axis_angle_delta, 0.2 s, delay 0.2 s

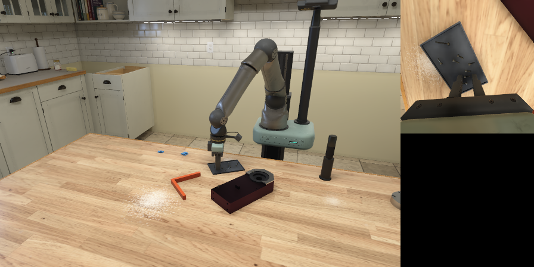R 515 -193 19, 0 0 -100, 98 20 0, 22. Base. Camera 1518 95 608, -87 -32 -38, -34 94 -2

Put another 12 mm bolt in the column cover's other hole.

position: 0.0 0.0 -0.4; rotation: -0.03 0.03 -1.00 0.2
base: 0.0 0.0 0.0
